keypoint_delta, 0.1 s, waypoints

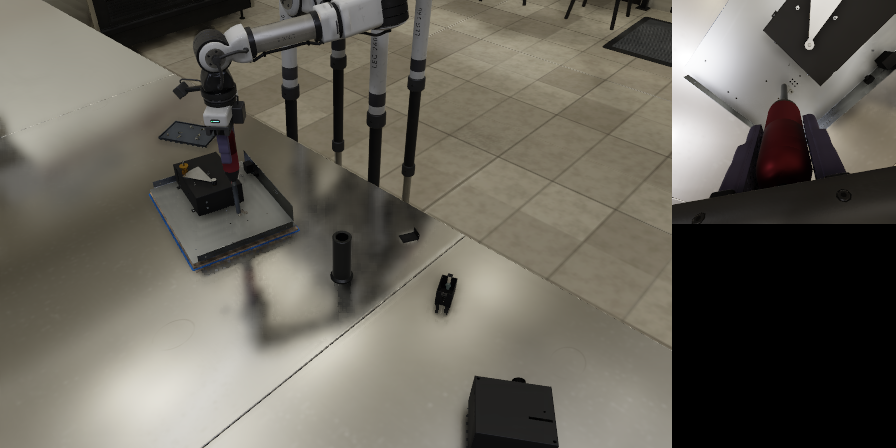R -229 663 1030, 1 100 1, 6 -1 100, 36. Base. Camera 856, 0 64 77, 100 0 0

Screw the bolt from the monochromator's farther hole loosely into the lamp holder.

R500502500502500536498500464 B500499500
